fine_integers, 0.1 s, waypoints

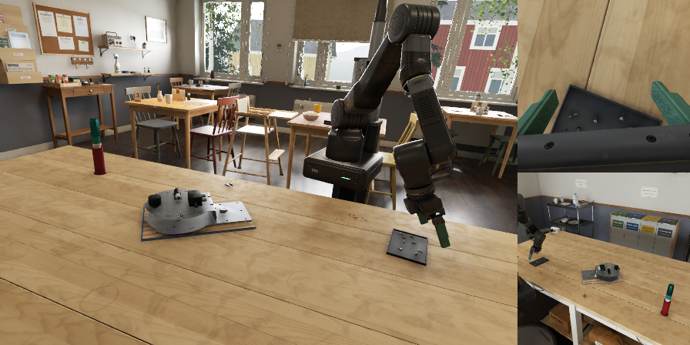R 419 383 820, -24 40 -89, 86 51 0, 110. Base. Camera 1309 374 1227, -80 -50 -34, -55 84 5
41925,38341,82015,-13446,-23446,-3301,10951,0,0,0

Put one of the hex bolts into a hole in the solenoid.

42054,37231,81515,-12766,-22262,-4133,6951,-1,3,-2
